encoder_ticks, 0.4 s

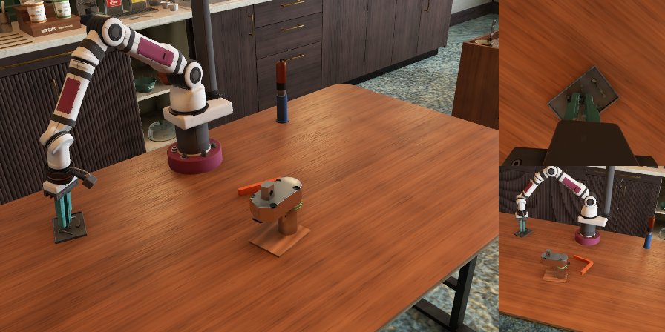R joints 74 48 95 -31 42 80, 76 -445 26, -18 -10 -98, -51 86 1, 10. Camera 1208 -676 737, -70 52 -49, 61 79 -5
2891,2595,3124,1694,2526,2960,10

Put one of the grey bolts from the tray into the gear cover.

2893,2608,3123,1692,2511,2970,10
